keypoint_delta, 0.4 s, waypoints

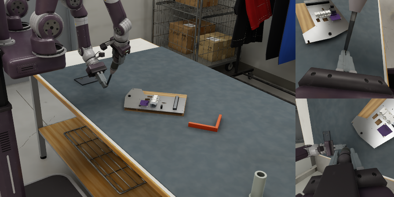R -128 609 1622, -13 85 51, 67 45 -59, 36. L -203 780 1689, 51 66 -55, -73 0 -68, 2. Base. Camera 845, 1 45 89, 100 -2 0

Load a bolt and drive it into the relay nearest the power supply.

R499502500506504495492495507 L500500500503500503497500497 B500500500
